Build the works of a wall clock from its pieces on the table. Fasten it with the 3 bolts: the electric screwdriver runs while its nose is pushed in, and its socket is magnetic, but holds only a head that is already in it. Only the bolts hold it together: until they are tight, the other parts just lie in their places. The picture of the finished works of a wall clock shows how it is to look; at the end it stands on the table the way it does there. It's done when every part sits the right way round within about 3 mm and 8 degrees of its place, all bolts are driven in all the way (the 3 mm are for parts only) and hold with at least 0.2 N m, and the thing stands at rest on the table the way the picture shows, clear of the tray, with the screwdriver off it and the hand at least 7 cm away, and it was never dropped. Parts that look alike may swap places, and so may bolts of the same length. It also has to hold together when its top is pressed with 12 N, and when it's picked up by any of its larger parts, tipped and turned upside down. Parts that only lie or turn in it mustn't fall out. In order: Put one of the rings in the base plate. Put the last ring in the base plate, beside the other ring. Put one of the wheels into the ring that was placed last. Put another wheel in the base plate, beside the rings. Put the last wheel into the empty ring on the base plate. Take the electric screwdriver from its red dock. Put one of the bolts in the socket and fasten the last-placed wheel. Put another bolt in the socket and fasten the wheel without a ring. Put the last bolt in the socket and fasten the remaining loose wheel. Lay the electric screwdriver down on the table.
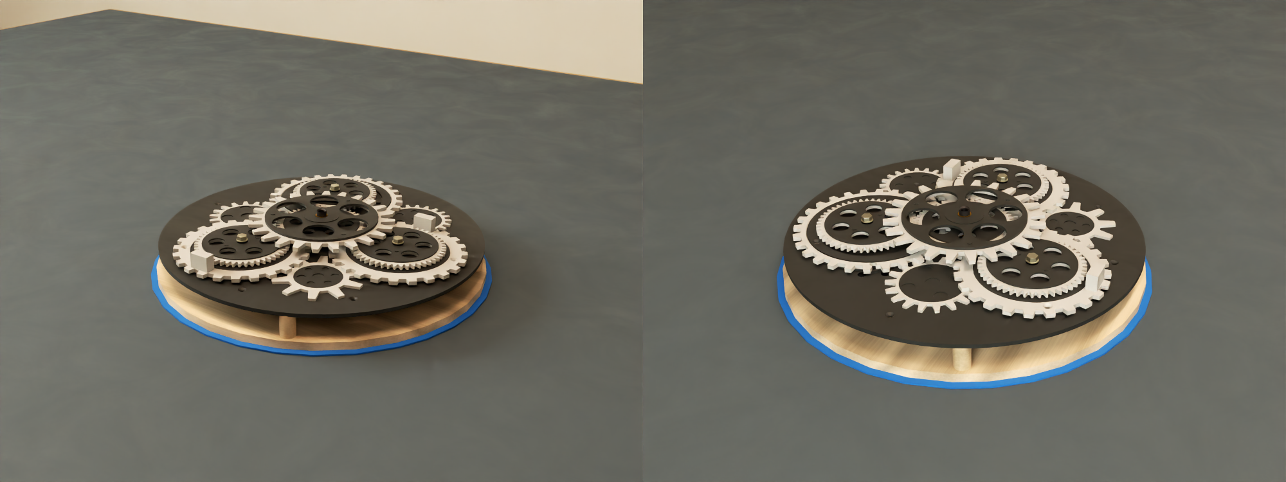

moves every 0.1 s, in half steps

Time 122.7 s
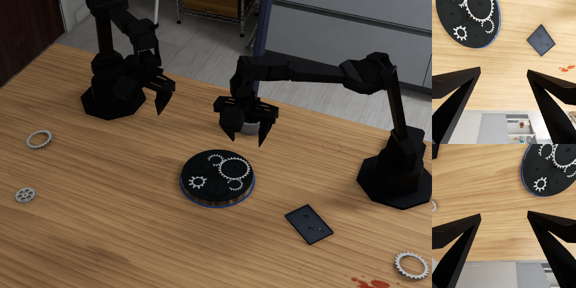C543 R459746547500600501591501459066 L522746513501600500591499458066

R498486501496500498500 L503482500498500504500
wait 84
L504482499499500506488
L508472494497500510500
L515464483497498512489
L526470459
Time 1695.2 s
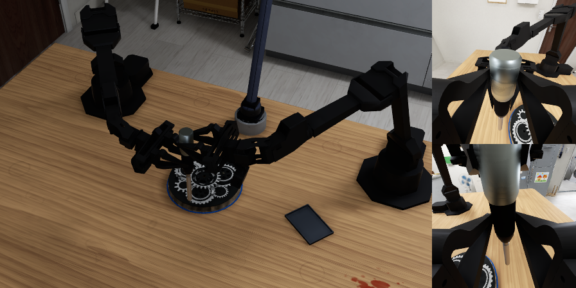C543 R484748501586516452452494412030 L484731499407512535536499593035

hold
hold
hold
hold
hold
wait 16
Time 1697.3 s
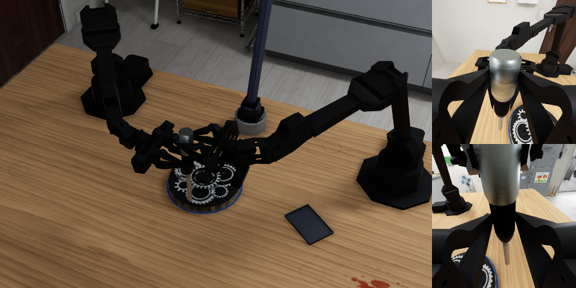C543 R484748501586516452452494412030 L484731499407512535536499593035

hold
hold
L513436513497500512527
L512444511496500511500
L512452511
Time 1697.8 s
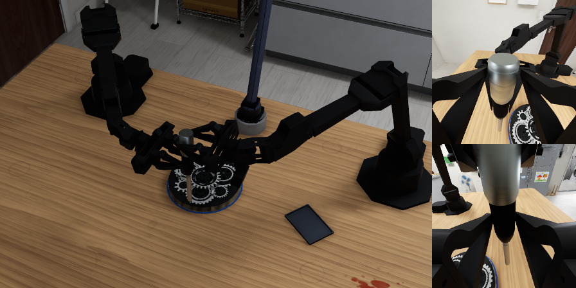C543 R484749500586516452452494412030 L484730499407511535536499593052

hold
L513454510496500508500
hold
L515452509
L521450504
L530448499
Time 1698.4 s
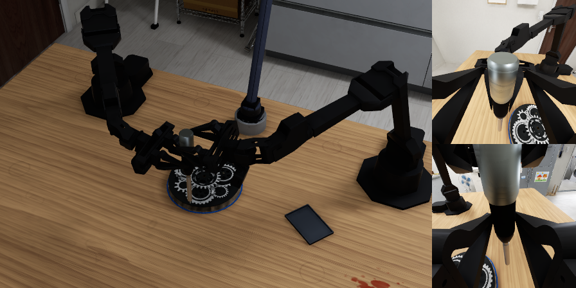C543 R484749500586516452452494412030 L484731499407511535536499593062

L549446494
L567442490495500509500
L584436484
L593432479493500511500
L593434479
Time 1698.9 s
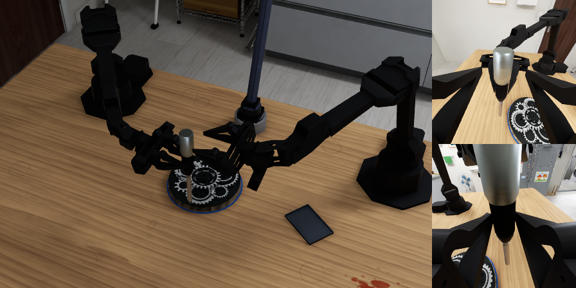C543 R484749500586516452452494412030 L495728495407511535536500593062

L583440482
L562448491493500508500
L543454499
L528456506493500508500
hold
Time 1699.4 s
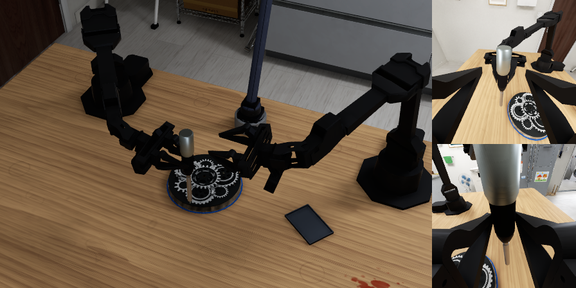C543 R484749500586516452452494412030 L503726492407511535535500594062

hold
hold
L513460510
hold
hold
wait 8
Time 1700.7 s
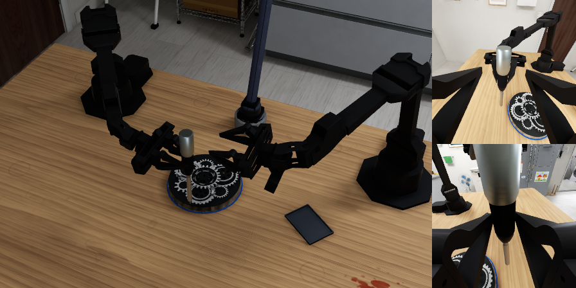C543 R484749500586516452452494412030 L503726492407511535535501594062

hold
hold
hold
hold
hold
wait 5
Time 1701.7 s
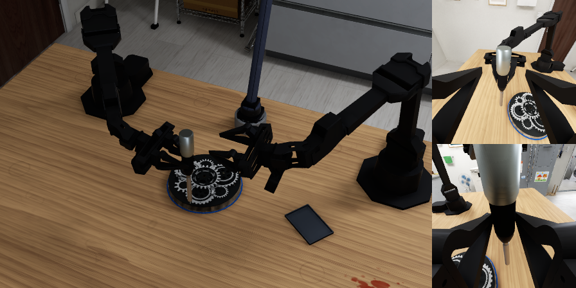C543 R484749500586516452452494412030 L503726492407511535535501594062

hold
hold
hold
hold
hold
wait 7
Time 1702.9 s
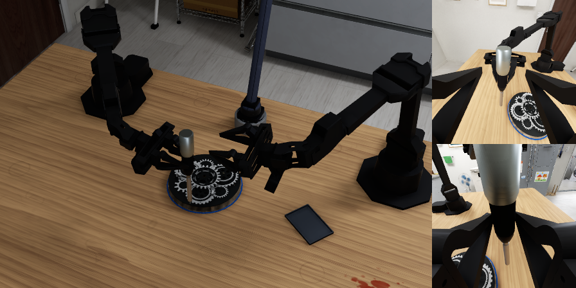C543 R484749500586516452452494412030 L504726492407511535535501594062

hold
hold
hold
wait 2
R501468502 L512464511494500505505
R499456508493500495500 L509472518491502502500
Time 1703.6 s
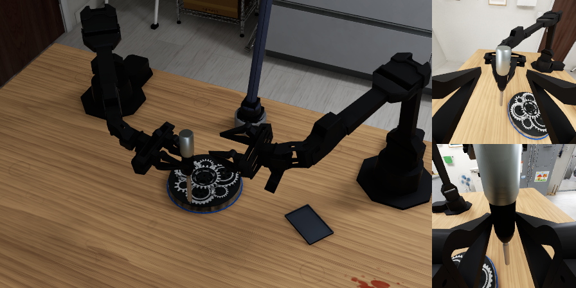C543 R484749500586516452452494412030 L504726492407511535535501594066

R501444517491498495500 L507488528486504496500
R502432524488498494500 L502512544479508486500
R502424532485496494500 L503540559468514477500
R505420535 L509564569458518467500
R509420537484496492500 L520578573449522462500
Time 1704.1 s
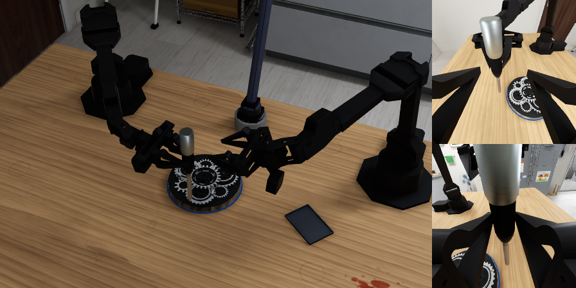C543 R484749503587516453453494412030 L503739499414533539544508590066

R509428537 L529584569442524459500
R510434535 L537582563435526460500
R509438534488496494500 L545580553432528462500
R509438534 L549574543429530465500
R508438532489496493500 L549566530425530467500
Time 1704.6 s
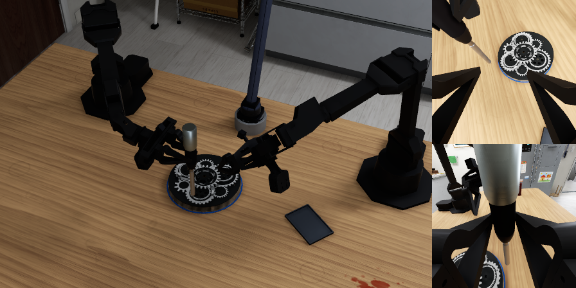C543 R486750506587516454455494411030 L509760509435568533563524574066

R506438533 L547554517425532470500
R505440532 L542542505423532474500
R505440532488496494500 L537530496421536478500
R505442535 L531522491421538484500
R506442536 L524520488423540487500
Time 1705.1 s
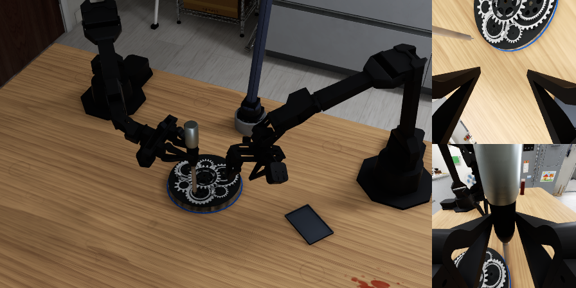C543 R487751510588516456456494410030 L518775510458591505584536541066

R506440536487496493500 L515528490426544487500
R505440535 L507532492429548488500
R505442532 L499528498430552489500
R505442532 L491526505433556492500
R505442532489496493500 L483522514435560493500
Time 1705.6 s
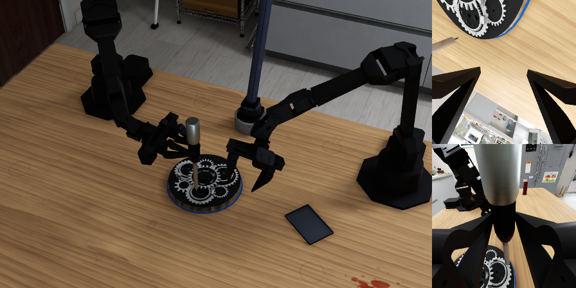C543 R488752514589516457457494410030 L520784509463588471593536490066

R505442532 L476518524438564496500
R503444533 L472512535441568496500
R503446533488498494500 L469508548445570498500
R505448532488498494500 L469506561448572498500
R505454529 L470508568452572497500
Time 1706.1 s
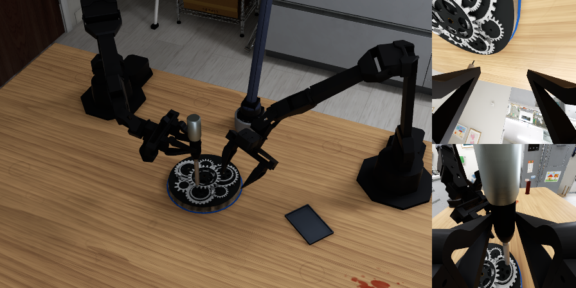C543 R489753518590516458459494409030 L514786516448575459577520439066

R506468526491498495500 L471510572456570497500
R506484521493498495500 L471512567463562499500
R505502516496498495500 L467514552473548501500
R506512511 L464516532481532502500
R505516506499500496500 L462520510
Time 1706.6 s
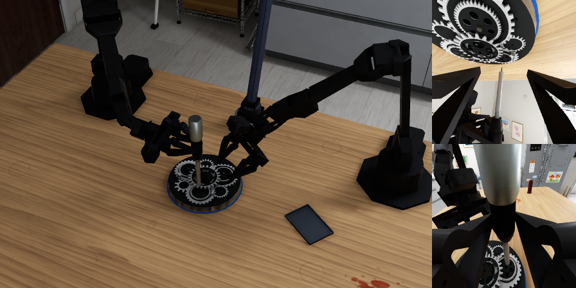C543 R489758521590515459460493409030 L509790526436568464552503414066

R505514503 L458520495
L456516487
R506492501 L460512486
L470504488
L478498492
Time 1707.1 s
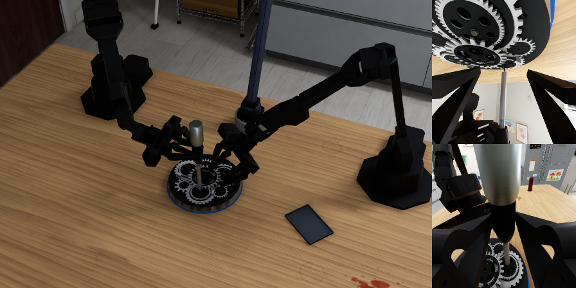C543 R490761521590516459459494409030 L504795524435567464550502413066

L483492495
hold
hold
hold
hold
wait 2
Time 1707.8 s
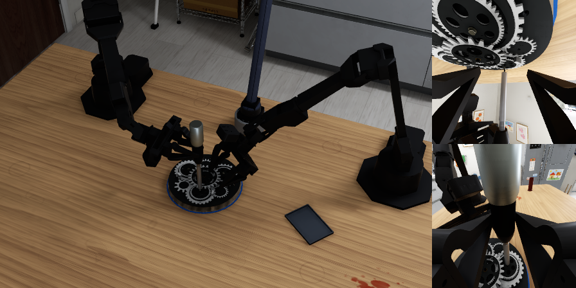C543 R490761521590516459459494409030 L503795524435567464550502413066

hold
hold
hold
L492488499501500504500
hold
hold
L492488499
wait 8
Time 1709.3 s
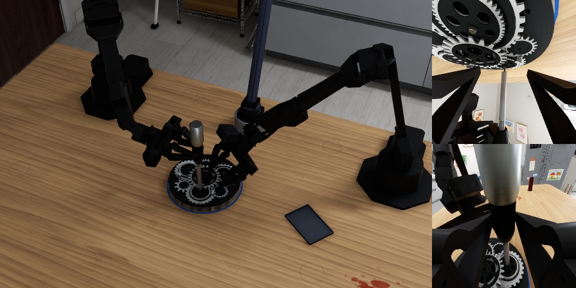C543 R490761521590516459459495409030 L503795524435567464550502413066

hold
hold
hold
hold
hold
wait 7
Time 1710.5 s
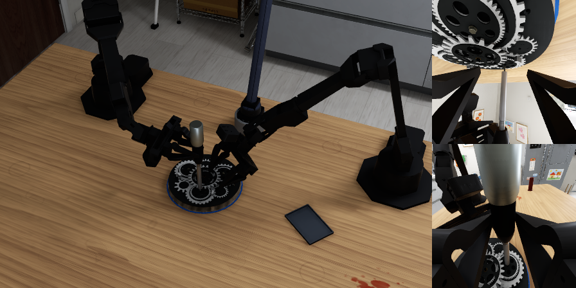C543 R490761521590516459459495409029 L503795524435567464550502413066

hold
hold
hold
hold
hold
hold
hold
hold
hold
R503478500
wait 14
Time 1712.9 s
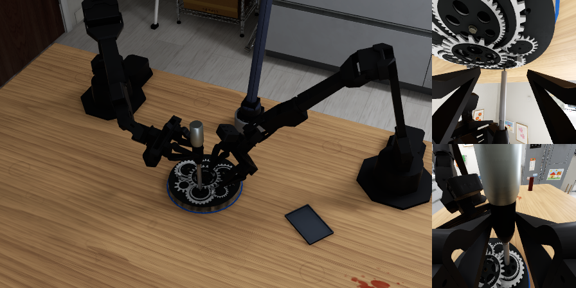C543 R490761521590516459459495409029 L503795524435567464550502413066

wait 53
R502474496
R503468490
R502466486
R502468486
R500474490495500497500
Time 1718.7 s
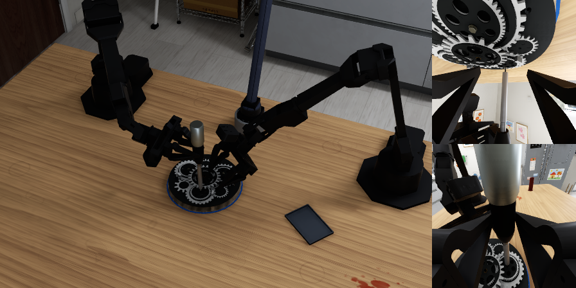C543 R490761521590516460460495409029 L502795524435567464550502413066

R499482498
R498486504
R498490507
R496494508
R497492505
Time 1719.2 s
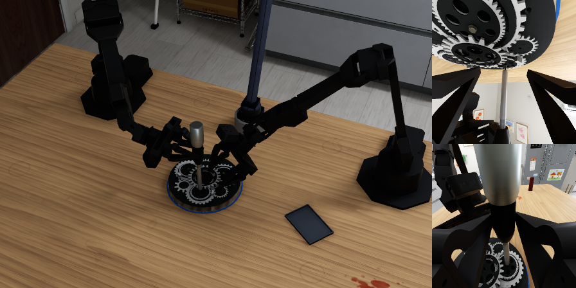C543 R490762521590516460460494409029 L502795524435567464550502413066

hold
R496484498
hold
hold
hold
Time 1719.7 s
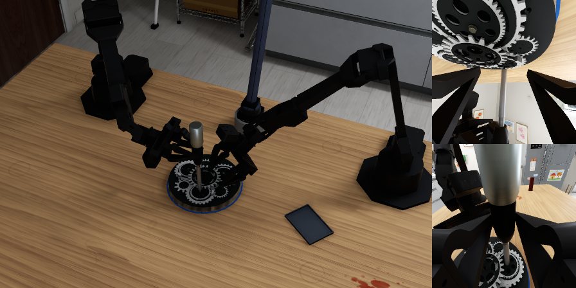C543 R490762521590516460460494409029 L502795524435567464550502413066

hold
hold
hold
hold
hold
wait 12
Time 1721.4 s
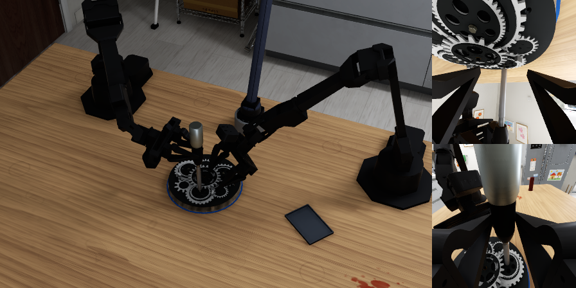C543 R490763521590516460460494409029 L502795524435567464550502413066

hold
hold
hold
hold
hold
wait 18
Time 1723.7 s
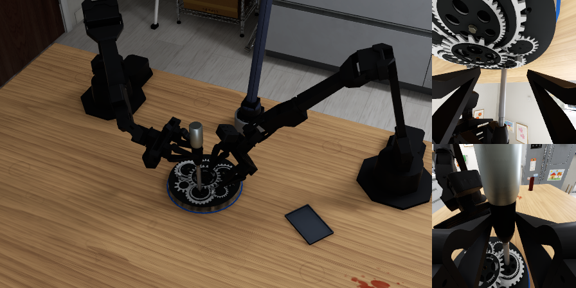C543 R490763521590516460460494409029 L502795524435567464550502413066

hold
hold
hold
hold
hold
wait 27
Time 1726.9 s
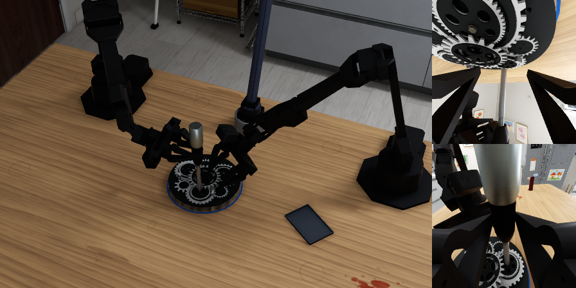C543 R490763521590516460460494409029 L502795524435567464550502413066

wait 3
R499480496
R501476492
R503472488
R504470486
R506472488
R507474489
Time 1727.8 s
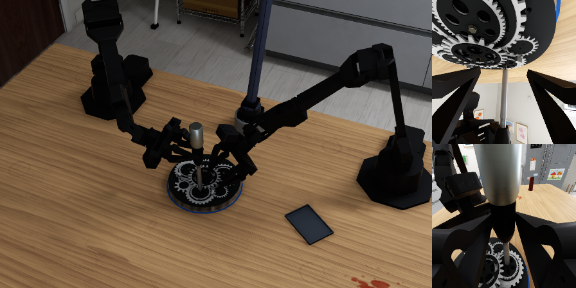C543 R490762520590516460460495409029 L502795524435567464550502413066

hold
R507476492
R506478495
R504482499
R504486505
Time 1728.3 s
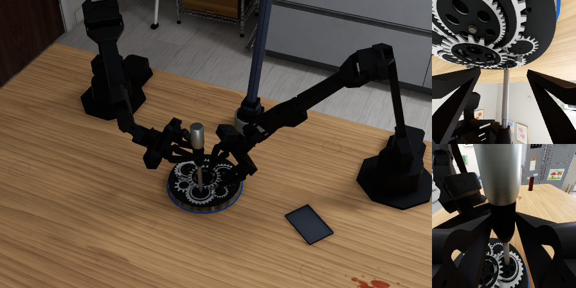C543 R490762520590516460460495409029 L502795524435567464550502413066

R502490506
R501494504
R501494507
hold
R501494504
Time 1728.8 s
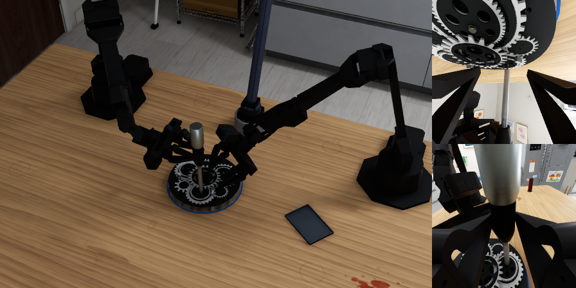C543 R490762520590515459459494409029 L502795524435567464550502413066

hold
hold
hold
hold
hold
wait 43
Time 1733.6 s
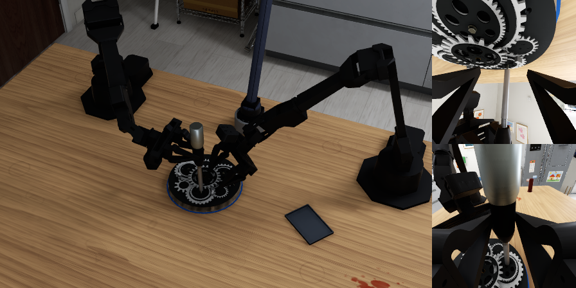C543 R490763521590514459459494409029 L502795524435567465550502413066

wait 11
R501478502496498498500
R501452502492498496500
R500434500488500494500
R499420498485500494500
R497414502
R493414508487500493500
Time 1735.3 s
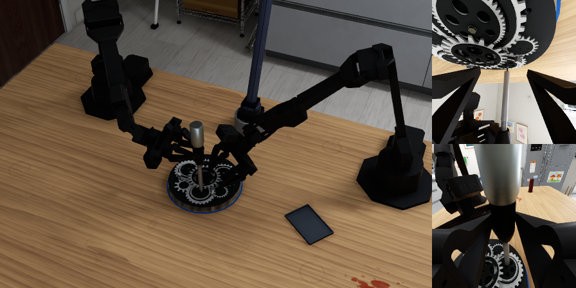C543 R490761521590514459460493409029 L502795524435567465550502413066

R490420510
R492428512
R494440512
R497450510491500495500
R498454507
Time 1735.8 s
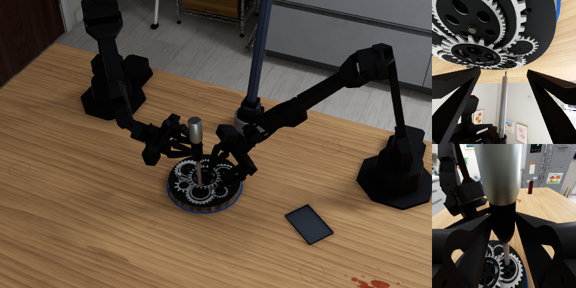C543 R489759521590514459460493409029 L502795524435567465550502413066

hold
R498452507491500495500
hold
hold
hold
R498450504
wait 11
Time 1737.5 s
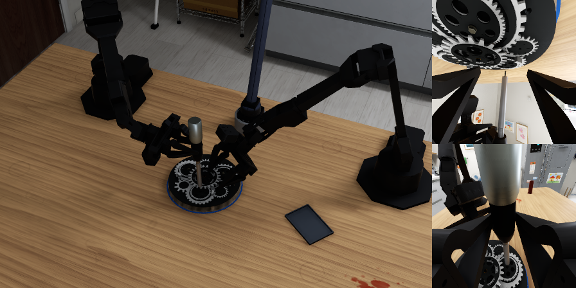C543 R489759522590514459460493409029 L502795524435567465550502413066

hold
hold
hold
hold
hold
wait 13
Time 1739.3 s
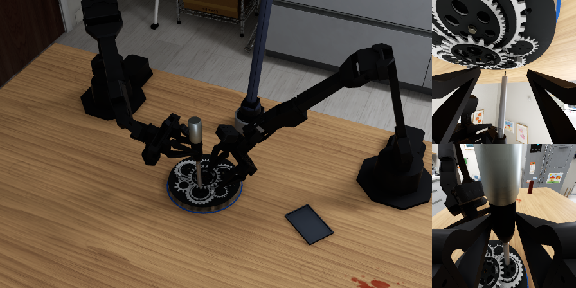C543 R489759522590514459460493409029 L502795524435567465550502413066

hold
hold
hold
hold
hold
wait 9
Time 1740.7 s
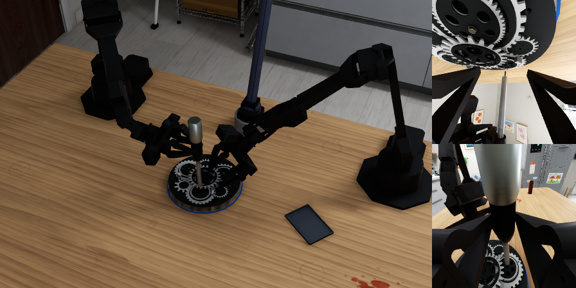C543 R489759522590514459460493409029 L502795524435567465550502413066

hold
hold
hold
hold
hold
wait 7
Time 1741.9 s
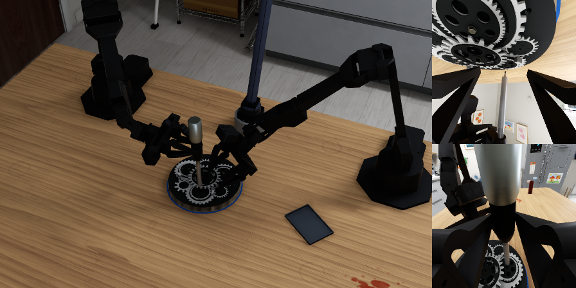C543 R489759522590514459460493409029 L502795524435567465550502413066

hold
hold
hold
hold
hold
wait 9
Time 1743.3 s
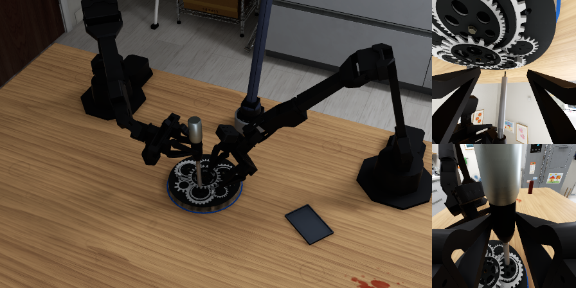C543 R489759522590514459460493409029 L502795524435567465550502413066

hold
hold
hold
hold
hold
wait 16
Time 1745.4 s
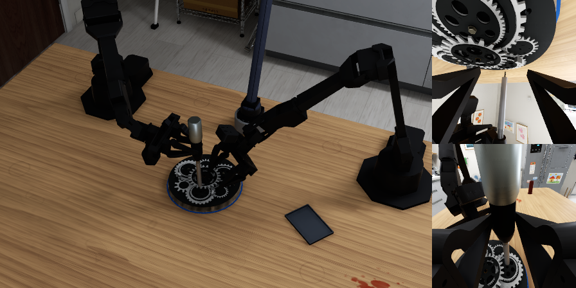C543 R489759522590514459460493409029 L502795524435567465550502413066

hold
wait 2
R498456504
R499462506
R501474507
R502486509
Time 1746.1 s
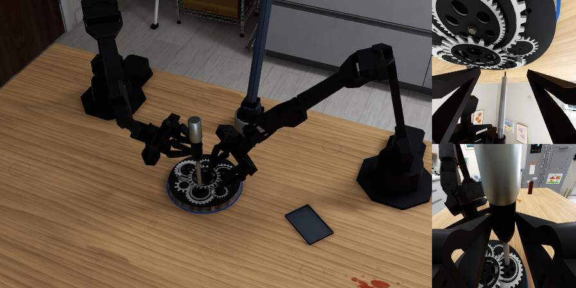C543 R489759522590513459460492409029 L502795524435567465550502413066

R501492507
R499494506
hold
R500490500
hold
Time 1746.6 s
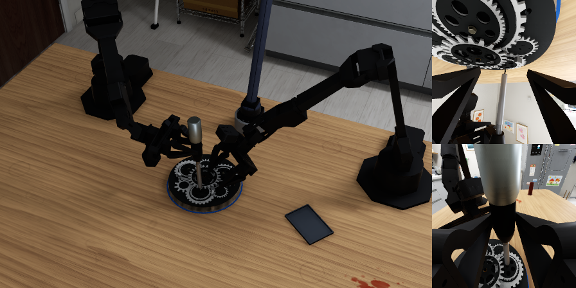C543 R489760523590512459460490409029 L502795524435567465550502413066

hold
hold
hold
hold
hold
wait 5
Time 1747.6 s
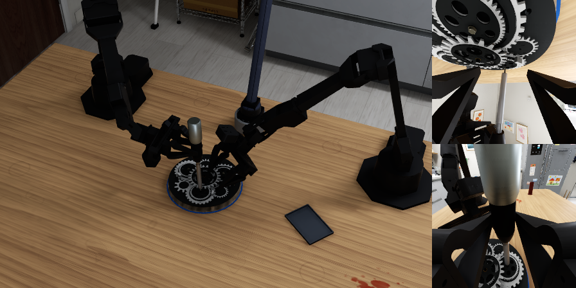C543 R489761523590512459460491409029 L502795524435567465550502413066

hold
hold
hold
hold
hold
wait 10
